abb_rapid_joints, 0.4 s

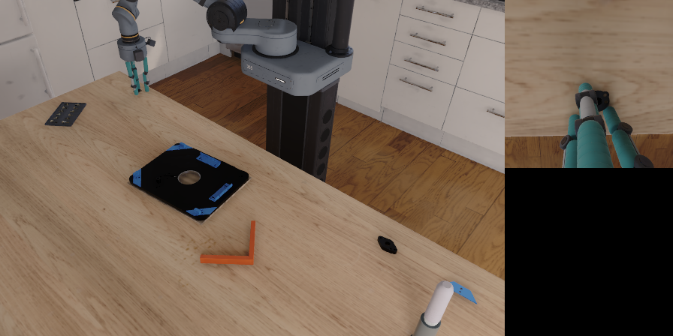R joints 54 14 53 100 -8 31 -122, 292 -486 777, 0 0 -100, 71 -70 0, 34. Torso joints 743. Base. Camera 1121 883 1651, -56 -52 -64, -68 73 0
MoveAbsJ [54.4,14.1,53.1,100.2,-7.7,31.3,-121.8], vmax, fine, tool0;
g_MoveTo 34.2;
Set_torso [743.1];
Set_base [0.0,0.0,0.0];

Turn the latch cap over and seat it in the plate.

MoveAbsJ [54.5,14.1,52.0,100.6,-7.9,32.0,-122.0], vmax, fine, tool0;
g_MoveTo 32.1;
Set_base [0.0,0.3,0.0];
